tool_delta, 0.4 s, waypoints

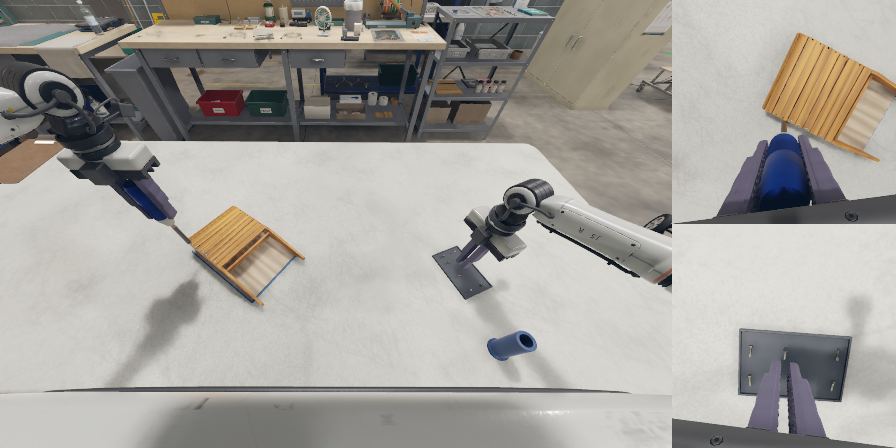R 368 575 311, -5 100 -2, 31 0 -95, 9. L -405 390 339, 0 100 0, 100 0 -1, 37. Base. Head 0 52. Camera 610, 0 79 62, 100 0 0

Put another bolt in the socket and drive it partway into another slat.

R500500499500500500501 L502500501500500500463 B500500500 E500501
